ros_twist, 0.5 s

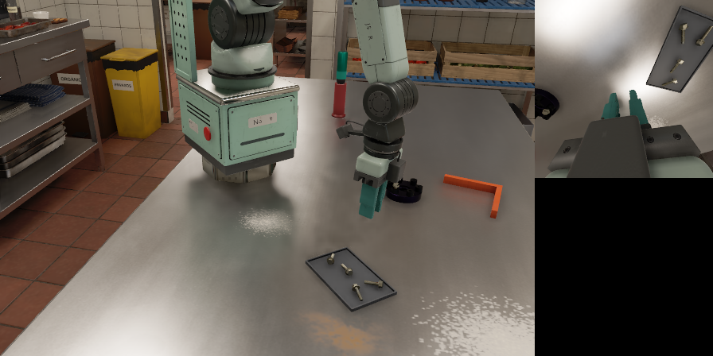R 53 -439 839, -2 6 -100, -93 -35 0, 21. Camera -540 -1012 1318, 47 76 -46, 85 -53 0

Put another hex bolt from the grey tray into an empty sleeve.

twist: {linear: {x: -0.095, y: -0.061, z: -0.006}, angular: {x: 0.49, y: 0.11, z: -0.52}}
gripper: {position: 0.021}
